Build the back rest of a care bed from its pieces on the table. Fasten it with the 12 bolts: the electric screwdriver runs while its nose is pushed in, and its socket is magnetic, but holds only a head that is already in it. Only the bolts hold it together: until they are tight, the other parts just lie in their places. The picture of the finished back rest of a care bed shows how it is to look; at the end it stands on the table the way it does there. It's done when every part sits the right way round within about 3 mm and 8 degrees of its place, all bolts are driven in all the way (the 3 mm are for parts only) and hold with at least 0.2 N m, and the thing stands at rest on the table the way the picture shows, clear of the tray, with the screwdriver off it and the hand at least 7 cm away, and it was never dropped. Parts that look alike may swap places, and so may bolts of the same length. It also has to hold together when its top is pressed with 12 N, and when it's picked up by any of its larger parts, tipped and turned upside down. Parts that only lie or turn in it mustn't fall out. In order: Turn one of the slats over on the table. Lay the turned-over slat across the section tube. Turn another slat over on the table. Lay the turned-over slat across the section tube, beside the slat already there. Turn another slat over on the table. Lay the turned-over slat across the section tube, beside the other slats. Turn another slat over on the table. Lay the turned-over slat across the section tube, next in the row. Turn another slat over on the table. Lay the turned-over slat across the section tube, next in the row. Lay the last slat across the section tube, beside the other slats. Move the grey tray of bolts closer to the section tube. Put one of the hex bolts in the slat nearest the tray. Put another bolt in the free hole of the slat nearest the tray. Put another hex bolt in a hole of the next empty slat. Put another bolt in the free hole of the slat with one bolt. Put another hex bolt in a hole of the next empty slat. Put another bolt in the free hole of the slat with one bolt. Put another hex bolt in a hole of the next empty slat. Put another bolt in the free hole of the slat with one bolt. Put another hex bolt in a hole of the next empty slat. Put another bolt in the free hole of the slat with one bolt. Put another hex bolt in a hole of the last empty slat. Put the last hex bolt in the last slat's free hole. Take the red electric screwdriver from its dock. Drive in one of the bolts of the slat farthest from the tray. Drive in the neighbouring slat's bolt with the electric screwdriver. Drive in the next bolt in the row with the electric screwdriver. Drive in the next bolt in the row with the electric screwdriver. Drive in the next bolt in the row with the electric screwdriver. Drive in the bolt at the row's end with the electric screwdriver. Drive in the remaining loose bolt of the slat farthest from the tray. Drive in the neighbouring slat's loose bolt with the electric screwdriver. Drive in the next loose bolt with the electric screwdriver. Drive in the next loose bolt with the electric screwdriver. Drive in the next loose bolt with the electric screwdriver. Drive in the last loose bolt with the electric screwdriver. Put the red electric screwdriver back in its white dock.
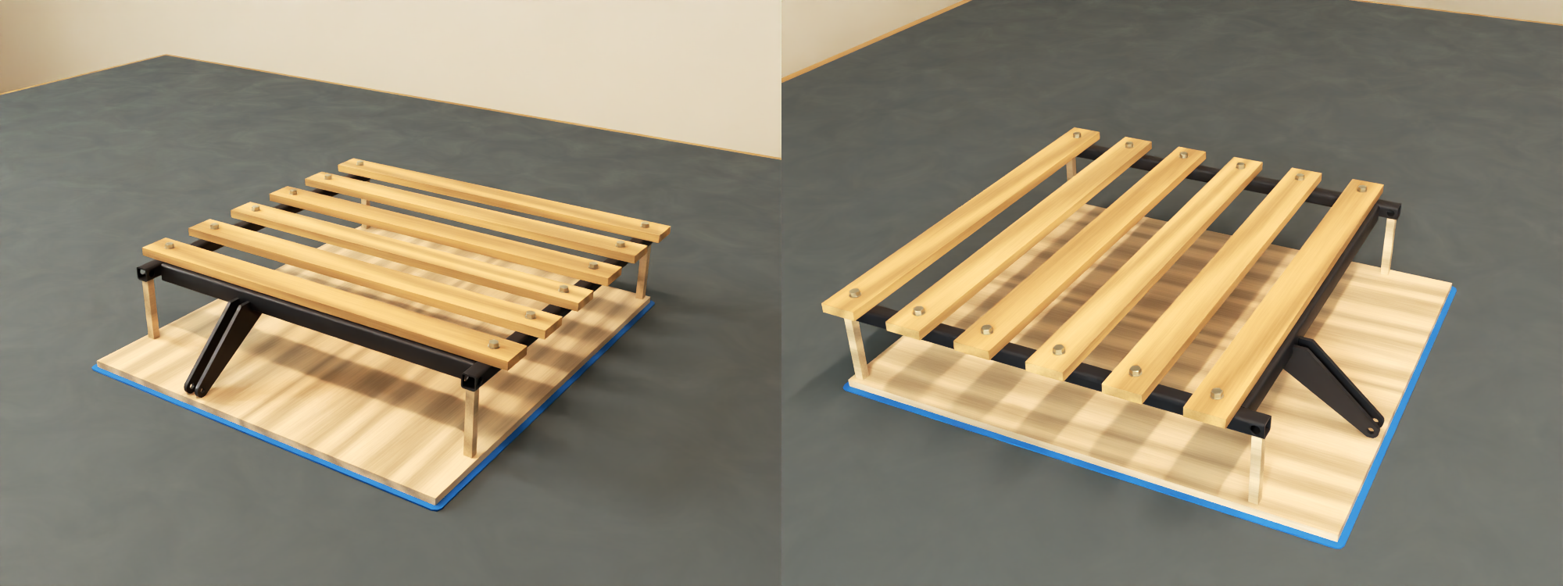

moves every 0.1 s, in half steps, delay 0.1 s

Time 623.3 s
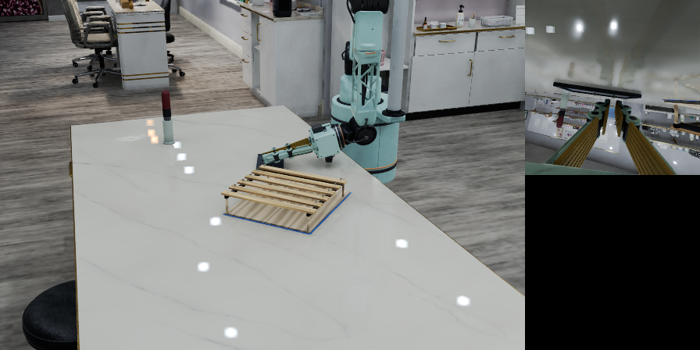C522 R503689753404526493507499400014e581550739

hold
R500500500
hold
hold
